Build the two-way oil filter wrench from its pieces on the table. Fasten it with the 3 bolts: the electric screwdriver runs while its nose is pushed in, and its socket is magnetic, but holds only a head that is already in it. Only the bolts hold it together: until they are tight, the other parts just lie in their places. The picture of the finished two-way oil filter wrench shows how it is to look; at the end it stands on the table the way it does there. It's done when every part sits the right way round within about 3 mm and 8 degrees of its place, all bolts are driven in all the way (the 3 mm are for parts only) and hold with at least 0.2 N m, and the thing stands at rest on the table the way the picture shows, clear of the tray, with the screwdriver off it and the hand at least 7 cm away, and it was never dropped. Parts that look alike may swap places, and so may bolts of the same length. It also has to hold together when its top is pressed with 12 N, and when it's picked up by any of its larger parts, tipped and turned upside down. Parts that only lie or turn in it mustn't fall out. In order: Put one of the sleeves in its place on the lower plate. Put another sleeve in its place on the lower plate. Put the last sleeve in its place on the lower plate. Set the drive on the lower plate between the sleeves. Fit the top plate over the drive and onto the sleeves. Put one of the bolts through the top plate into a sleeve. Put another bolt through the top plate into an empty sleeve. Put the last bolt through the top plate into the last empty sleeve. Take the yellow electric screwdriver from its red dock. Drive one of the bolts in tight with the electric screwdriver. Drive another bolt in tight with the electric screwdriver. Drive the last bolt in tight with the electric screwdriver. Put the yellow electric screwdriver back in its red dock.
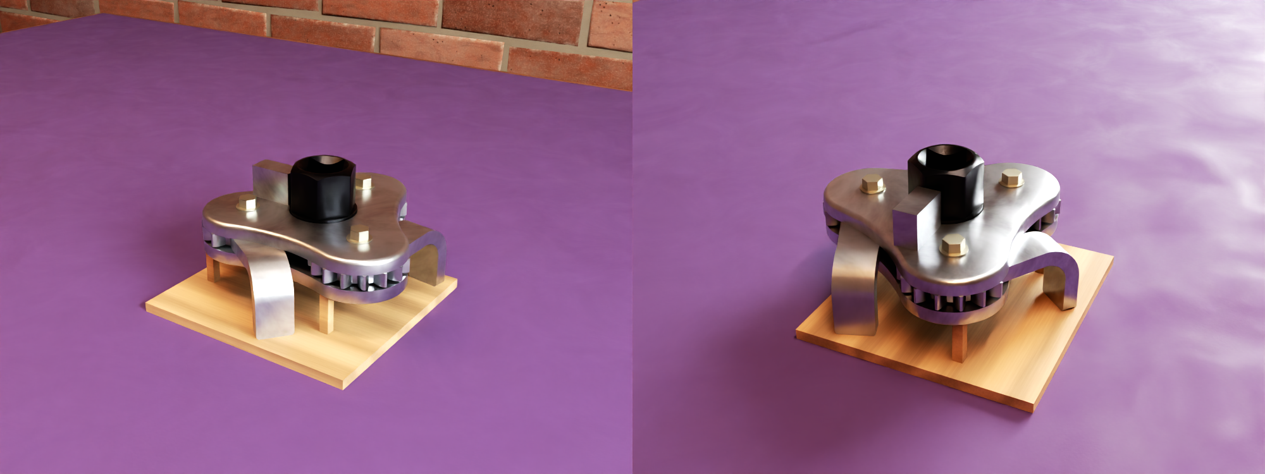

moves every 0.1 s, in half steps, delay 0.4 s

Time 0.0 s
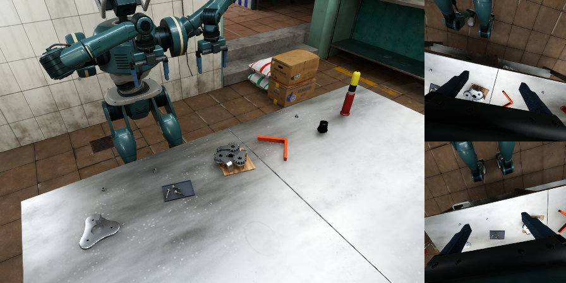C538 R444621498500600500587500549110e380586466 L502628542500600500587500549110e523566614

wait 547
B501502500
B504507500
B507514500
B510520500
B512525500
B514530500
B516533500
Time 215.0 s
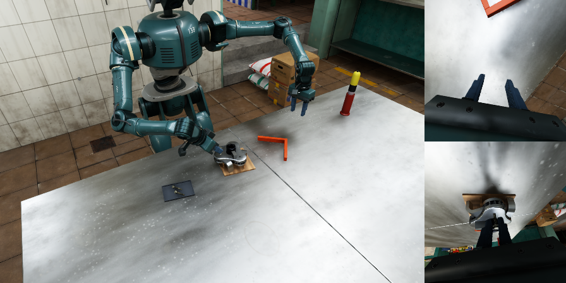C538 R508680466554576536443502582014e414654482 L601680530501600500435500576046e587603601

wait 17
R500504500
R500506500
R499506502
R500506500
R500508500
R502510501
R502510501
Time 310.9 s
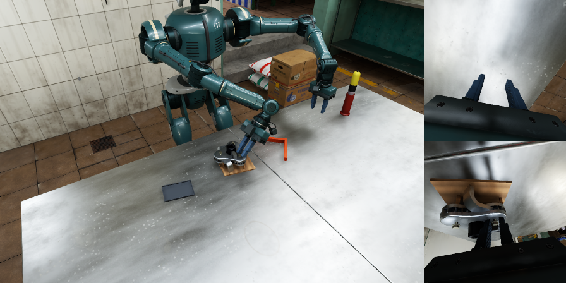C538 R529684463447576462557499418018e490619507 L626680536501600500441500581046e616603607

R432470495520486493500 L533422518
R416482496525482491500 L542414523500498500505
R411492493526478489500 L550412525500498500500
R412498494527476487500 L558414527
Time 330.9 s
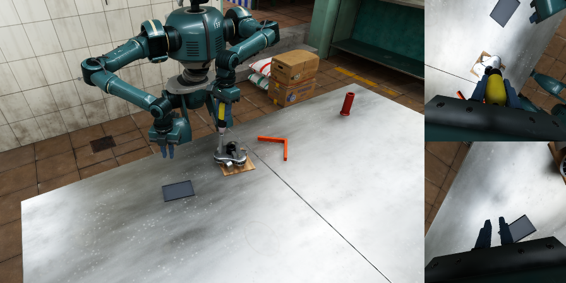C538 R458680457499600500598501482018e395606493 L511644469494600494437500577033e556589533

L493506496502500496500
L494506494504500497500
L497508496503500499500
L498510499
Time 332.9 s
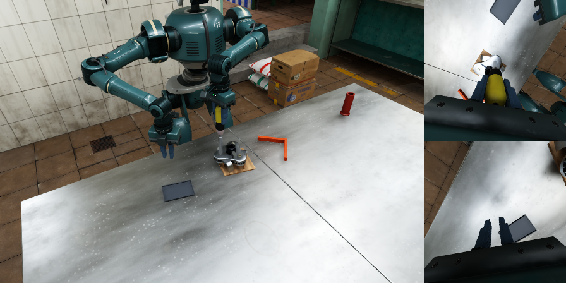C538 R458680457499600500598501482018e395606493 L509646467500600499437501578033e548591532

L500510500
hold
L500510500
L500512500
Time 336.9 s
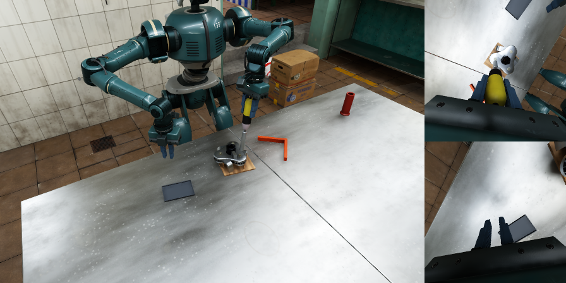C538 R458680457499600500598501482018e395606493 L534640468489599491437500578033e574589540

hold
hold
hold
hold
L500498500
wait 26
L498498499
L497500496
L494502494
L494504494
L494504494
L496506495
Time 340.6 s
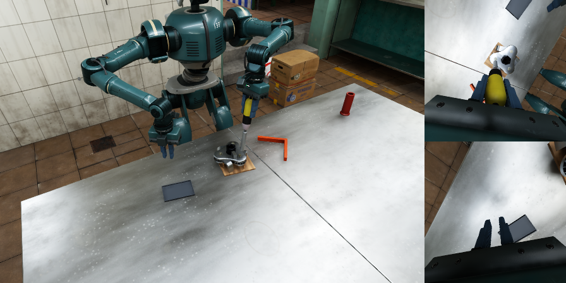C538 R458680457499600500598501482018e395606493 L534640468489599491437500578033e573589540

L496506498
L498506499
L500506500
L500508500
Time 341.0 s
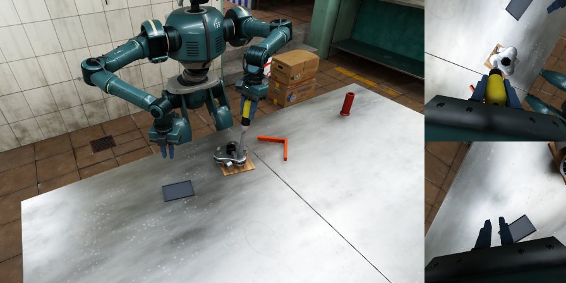C538 R458680457499600500598501482018e395606493 L533641466489599491437500578033e572590539

L500506500
L498502499
L496500498
hold
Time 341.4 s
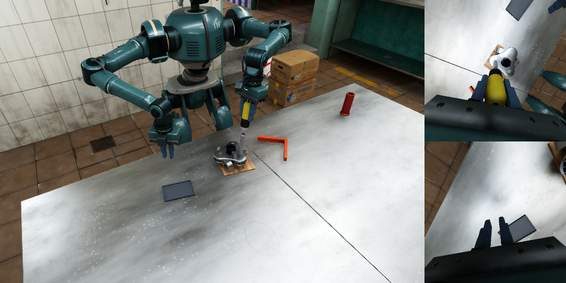C538 R458680457499600500598501482018e395606493 L533643466489599491437500578033e572591538

L496500498
L496500498
L496500495
L494502494501500498500
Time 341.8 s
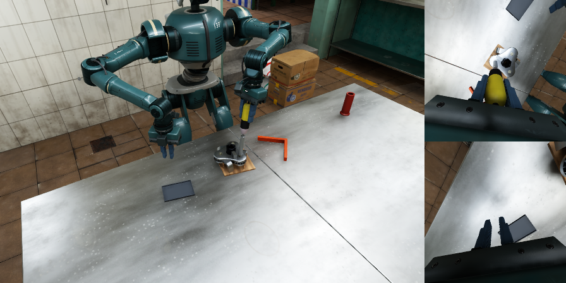C538 R458680457499600500598501482018e395606493 L532644466489599491437500578033e571591538

L492504493502500496500
L490506493503500495500
L490508493505500496500
L490508493505500496500
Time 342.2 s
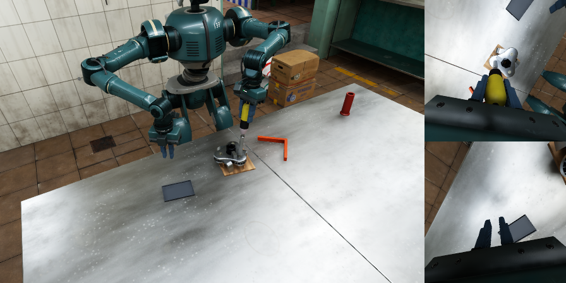C538 R458680457499600500598501482018e395606493 L532644465490599492437500578033e569591537

L491508495502500496500
L491510495502500496500
L492510493505500496500
L492508493505500496500
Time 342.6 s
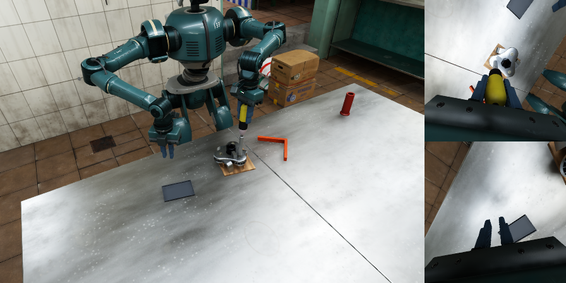C538 R458680457499600500598501482018e395606493 L530644464494600495437500578033e563591535

L493506496502500496500
L496508498502500496500
L497510496
L499512497
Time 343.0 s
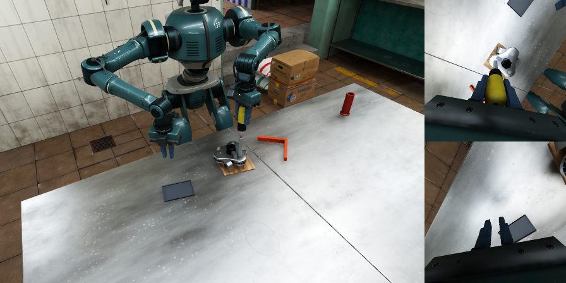C538 R458680457499600500598501482018e395606493 L529645463498600498437500578033e558591533

hold
L502510501
hold
L500510500
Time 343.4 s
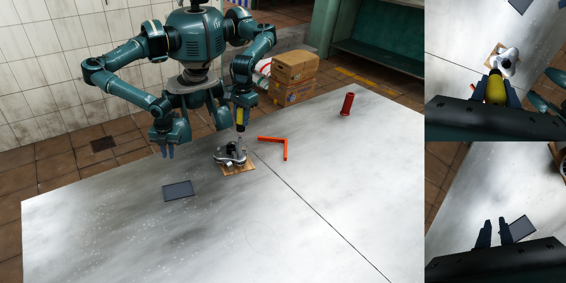C538 R458680457499600500598501482018e395606493 L528646462500600499437501578033e555592533

hold
L501510498
hold
hold
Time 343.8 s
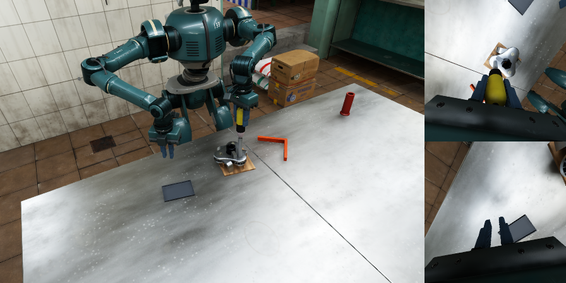C538 R458680457499600500598501482018e395606493 L528646463500600499437501578033e555592533

L500510500
hold
hold
hold
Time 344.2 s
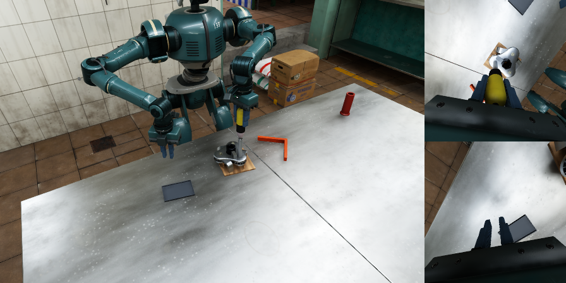C538 R458680457499600500598501482018e395606493 L528646462500600499437501578033e555592533

L501510498
hold
L501510498
hold
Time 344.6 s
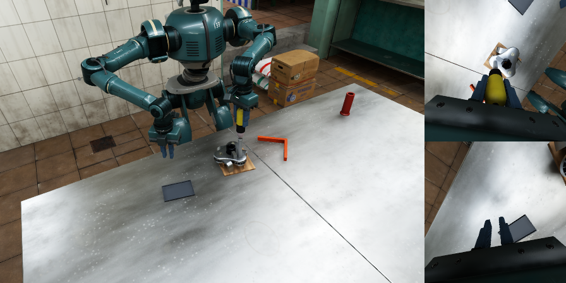C538 R458680457499600500598501482018e395606493 L528646463500600499437501578033e555592533

hold
L501510498
hold
hold
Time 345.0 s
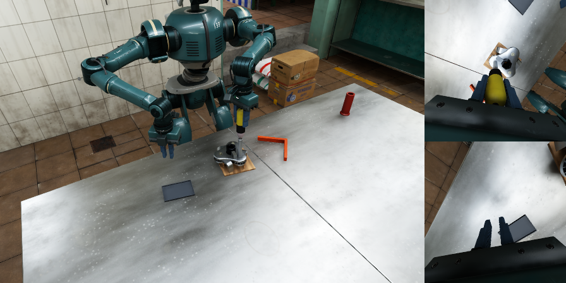C538 R458680457499600500598501482018e395606493 L528647462500600499437501578033e555592533

L500510500
hold
hold
L501510498
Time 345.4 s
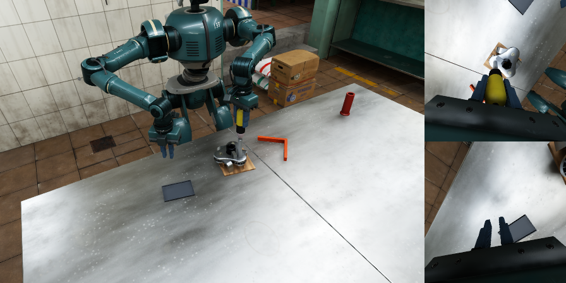C538 R458680457499600500598501482018e395606493 L528647462500600499437501578033e555593533

hold
hold
L500510500
hold
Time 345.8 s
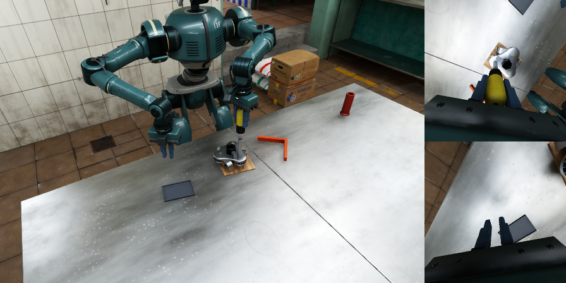C538 R458680457499600500598501482018e395606493 L528647462500600499437501578033e555593533

L500510500
hold
L503510499
hold
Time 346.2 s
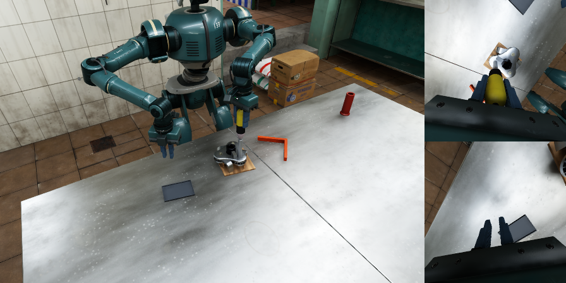C538 R458680457499600500598501482018e395606493 L528647462500600499436501577033e555593533

hold
L500510500500500500500
hold
hold
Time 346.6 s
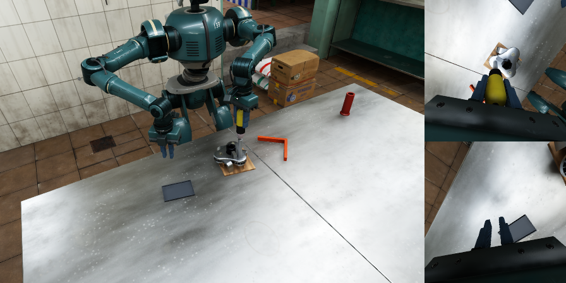C538 R458680457499600500598501482018e395606493 L528647462500600499437501578033e555593533

hold
hold
L500506500
L500490500
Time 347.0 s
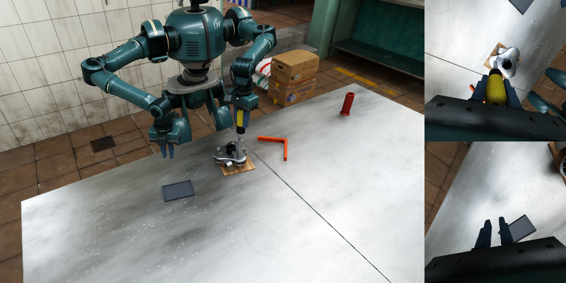C538 R458680457499600500598501482018e395606493 L528647462500600499437501578033e555593533

L498470499
L499450502
L499438511499500502500
L503454533495500504500
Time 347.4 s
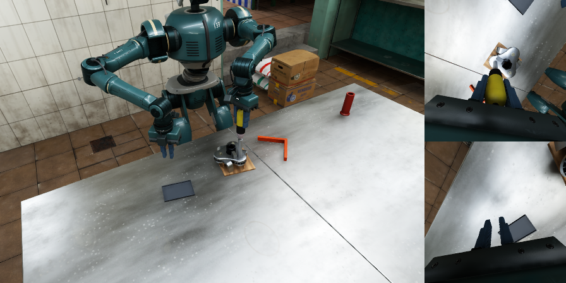C538 R458680457499600500598501482018e395606493 L528647462500600499437501578033e555592533

L504476556493500508500e586468535
L504488573493500510500
L503496579494500511500
L502500576493500512500
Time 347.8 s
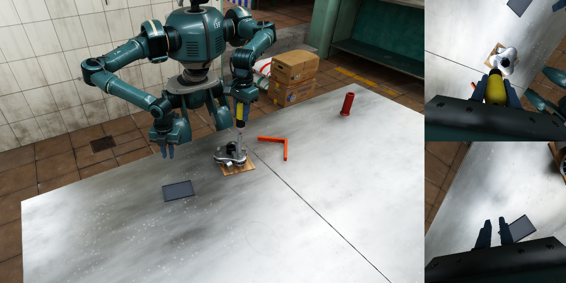C538 R458680457499600500598501482018e395606493 L527638464499600499437501578033e559587535

L502508567494500511500
L501518544
L500524521499500502500
L501518507
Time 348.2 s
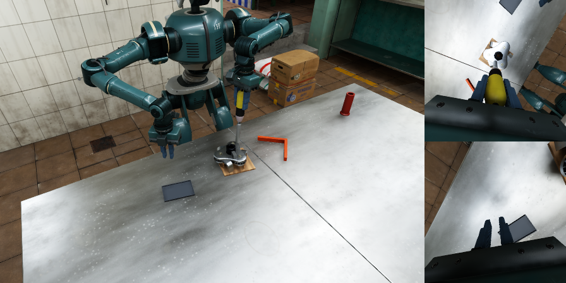C538 R458680457499600500598501482018e395606493 L528636478493600493437501578033e578583544

L501506503
hold
hold
hold
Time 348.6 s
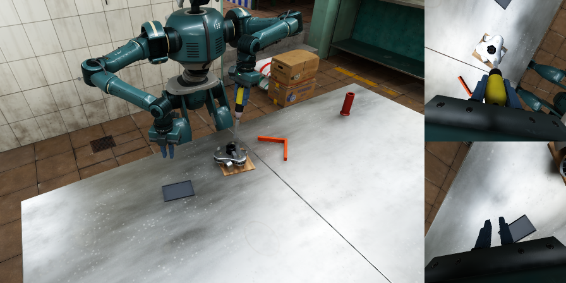C538 R458680457499600500598501482018e395607493 L528640486489599491437500578033e584585548

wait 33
L497500496
L496504495
L494506494
L496504495
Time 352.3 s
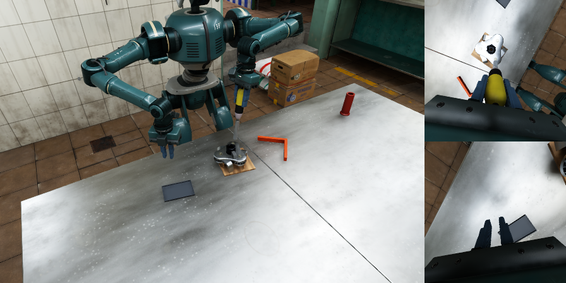C538 R458680457499600500598501482018e395607493 L529640486489599491437500578033e584585548

L495504497
L495506497
L496506498
L500506500
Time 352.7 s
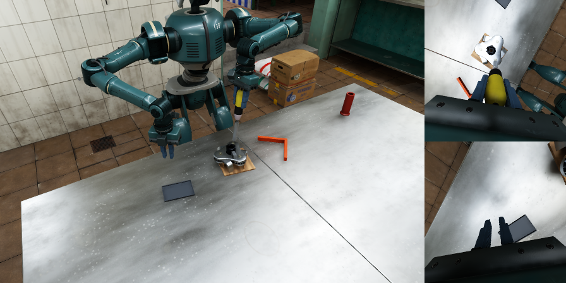C538 R458680457499600500598501482018e395607493 L528641485489599491437500578033e583585547

L502506501
L502506501
L498504499
L496502498
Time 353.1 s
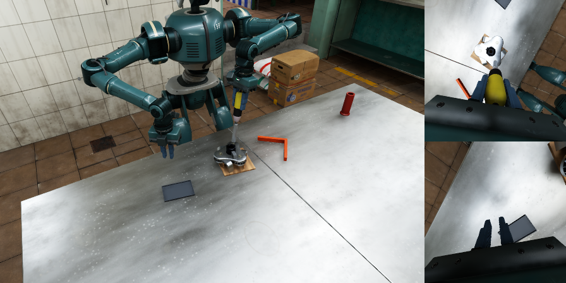C538 R458680457499600500598501482018e395607493 L527643485489599491437500578033e583586546

L495500497
hold
L496500498
L495500497
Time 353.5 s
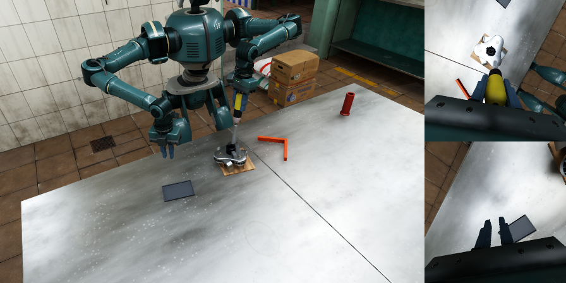C538 R458680457499600500598501482018e395607493 L527644485489599491437500578033e583587546

L494500494501500498500
L492500493502500496500
L490502493504500497500
L490504493505500496500
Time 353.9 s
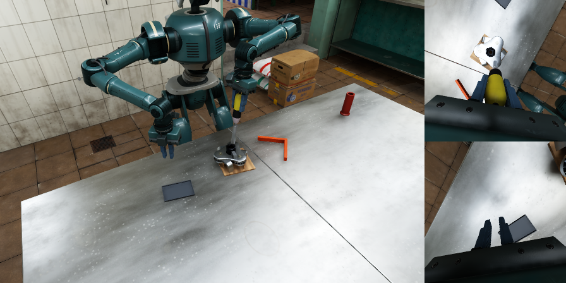C538 R458680457499600500598501482018e395607493 L526644484490599491437500578033e582587545

L490506493503500495500
L492506493502500496500
L494508494504500497500
L494508494504500497500
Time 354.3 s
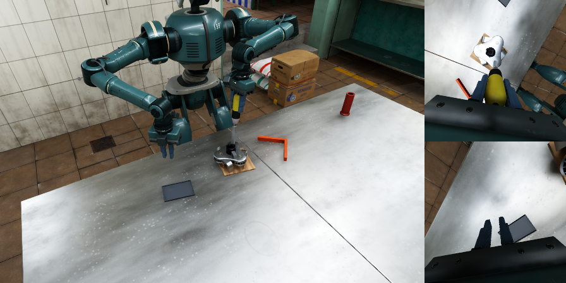C538 R458680457499600500598501482018e395607493 L525644483493600494437500578033e577586543

L493508496502500496500
L493506496502500496500
L496506495502500496500
L497508496503500499500
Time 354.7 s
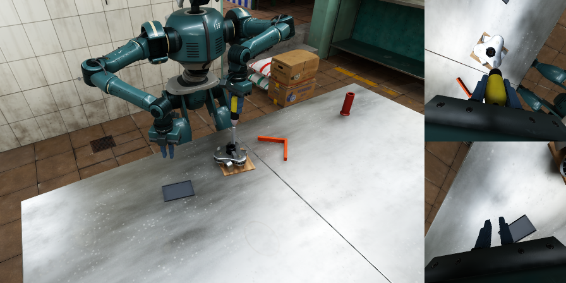C538 R458680457499600500598501482018e395607493 L523645482497600497437500577033e573586541

L499510497
L500512500
hold
hold
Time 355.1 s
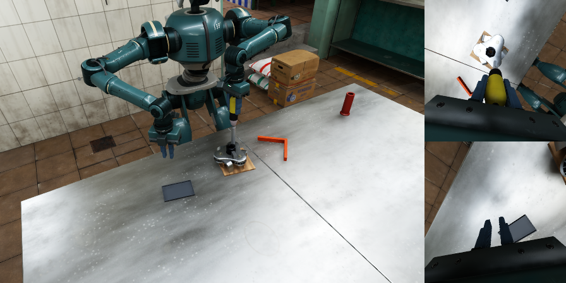C538 R458680457499600500598501482018e395607493 L522645481500600499437501577033e570586539

L500510500
hold
L500510500
hold
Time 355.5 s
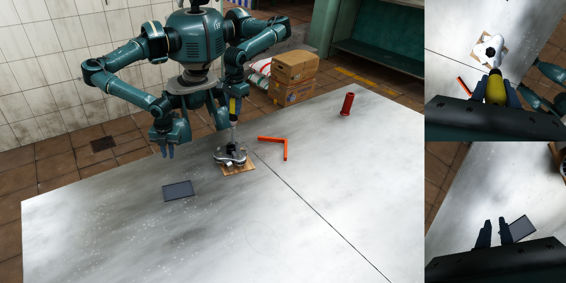C538 R458680457499600500598501482018e395607493 L522646481500600499437501577033e570587539

L500510500
hold
L500510500
hold
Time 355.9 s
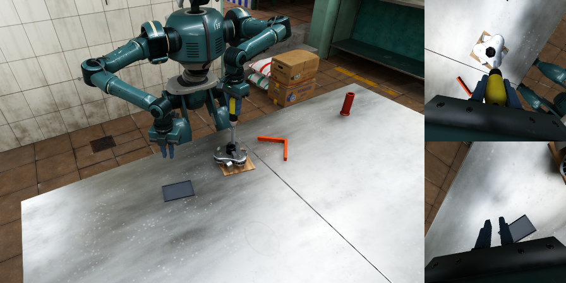C538 R458680457499600500598501482018e395607493 L522646481500600499437501577033e570587539

L500510500
hold
L500510500
hold
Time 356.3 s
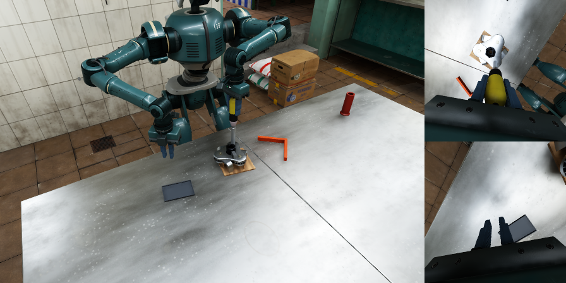C538 R458680457499600500598501482018e395607493 L522646481500600499437501577033e570587539

L500510500
hold
L500510500
hold
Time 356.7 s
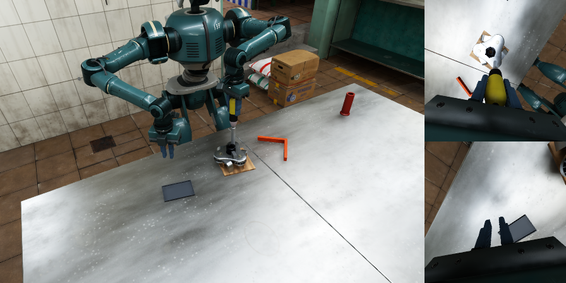C538 R458680457499600500598501482018e395607493 L522646481500600499437501577033e570587539

L500510500
hold
L500510500
hold
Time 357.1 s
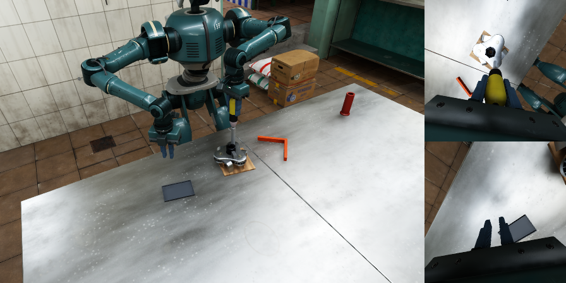C538 R458680457499600500598501482018e395607493 L522647481500600499437501577033e570587539

L500510500
hold
L500510500
L500510500
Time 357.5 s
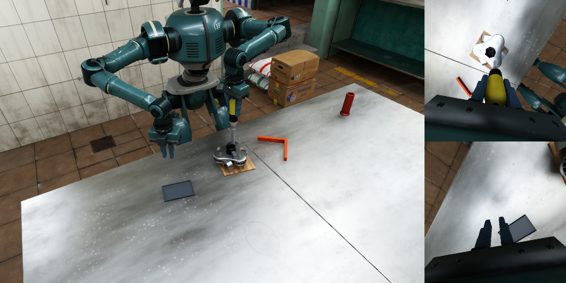C538 R458680457499600500598501482018e395607493 L522647481500600499437500577033e570587539

L500512500
hold
hold
hold
